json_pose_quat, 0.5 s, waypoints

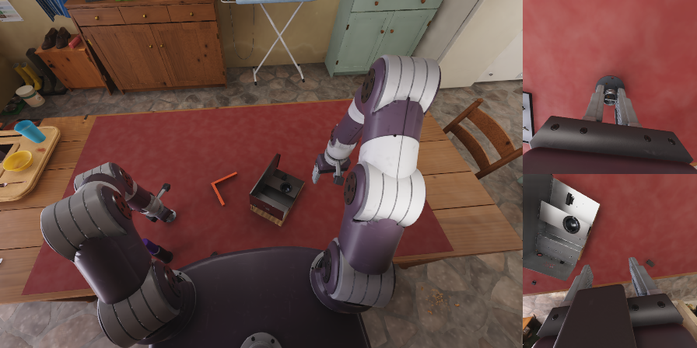R 402 -293 1009, 2 -1 -100, -1 -100 1, 68. L 429 341 795, 18 -1 -98, -62 -77 -11, 23. Base. Camera 12 -8 1699, 53 -7 -84, -13 -99 0
{"right": {"position": [0.402, -0.293, 1.009], "rotation": [0.004, 1.000, -0.003, 0.009], "gripper": 0.068}, "left": {"position": [0.429, 0.341, 0.795], "rotation": [0.026, -0.938, 0.335, -0.087], "gripper": 0.023}, "base": [0.000, 0.000, 0.000]}

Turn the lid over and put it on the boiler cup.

{"right": {"position": [0.445, -0.297, 1.009], "rotation": [0.042, 0.987, 0.011, 0.152]}, "left": {"position": [0.440, 0.345, 0.847], "rotation": [0.125, -0.919, 0.364, -0.082], "gripper": 0.000}}
